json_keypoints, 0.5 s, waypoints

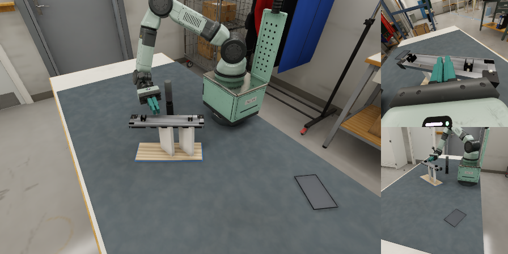R 435 4 976, 16 97 -20, 99 -17 -2, 6. Camera 703 676 1482, -42 -64 -65, -84 55 0
{"arm": {"points": [415.7, -111.5, 999.9, 422.6, 6.7, 976.5, 448.4, 2.2, 976.0]}}

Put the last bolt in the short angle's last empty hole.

{"arm": {"points": [415.9, -111.9, 995.2, 425.5, 5.8, 971.7, 445.7, 2.3, 971.4]}}
